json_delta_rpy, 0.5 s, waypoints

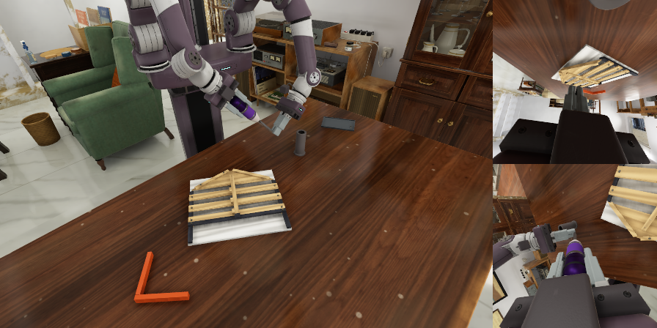R 457 -7 1039, 5 66 -75, 11 -75 -65, 35. L 457 118 911, 12 -70 -71, 99 9 9, 2. Base. Camera 1147 -329 1423, -71 33 -63, 46 89 -5

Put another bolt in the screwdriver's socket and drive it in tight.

{"right": {"position": {"x": 0.0, "y": 0.6, "z": 0.1}, "rotation": {"roll": 0.4, "pitch": 0.0, "yaw": -0.1}, "grip": 0.00}, "left": {"position": {"x": -0.3, "y": -1.5, "z": 0.1}, "rotation": {"roll": -0.2, "pitch": 0.0, "yaw": 0.0}, "grip": 0.15}}
